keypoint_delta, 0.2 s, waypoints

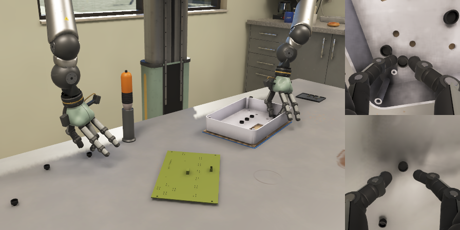R -262 469 982, 12 98 17, 87 -2 -49, 30, tips 0 -24 145, 23 103 129, 0 23 147, -23 100 131. L 400 480 1291, -13 97 -18, -52 9 85, 14, tips 0 17 145, 23 -93 137, 0 -15 148, -23 -91 138. Base. Camera 514, 0 35 94, 100 -1 0

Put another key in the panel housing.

R501500500503500498496500502t500501500i500500500m500499500r500503497 L500500500498501504503500497t500502500i500500500m500499500r500500500 B500500500
